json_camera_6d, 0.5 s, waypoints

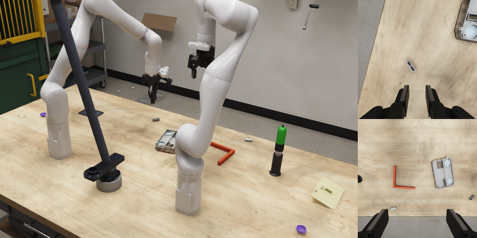R 105 -173 1588, -3 89 45, -85 -26 46, 85. L -128 -108 1915, -1 84 55, -15 54 -83, 27. Camera 917, 2 -89 -45
{"right": {"position": [0.105, -0.173, 1.588], "rotation": [-0.523, 0.370, -0.768, -0.852, -0.257, 0.456], "gripper": 0.085}, "left": {"position": [-0.128, -0.108, 1.915], "rotation": [0.988, 0.094, -0.123, -0.154, 0.541, -0.826], "gripper": 0.027}}

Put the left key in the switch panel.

{"right": {"position": [0.105, -0.173, 1.588], "rotation": [-0.523, 0.370, -0.768, -0.852, -0.258, 0.456], "gripper": 0.085}, "left": {"position": [-0.122, -0.046, 1.976], "rotation": [0.924, -0.221, 0.313, 0.383, 0.536, -0.753], "gripper": 0.027}}
